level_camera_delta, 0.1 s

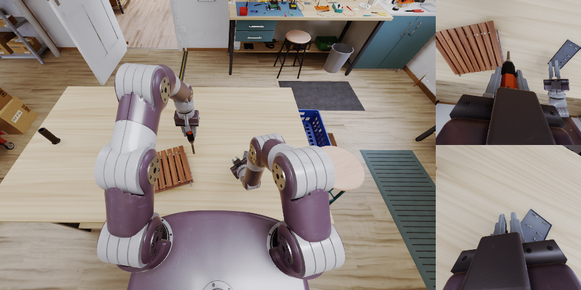R 96 855 467, -19 61 77, 82 -34 47, 12. L -124 660 501, 0 100 -2, 100 0 -2, 31. Base. Camera 1696, 0 83 55, 100 0 0

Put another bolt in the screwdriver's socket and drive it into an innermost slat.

R536508508476494477500 L462515526501480501469 B500500500
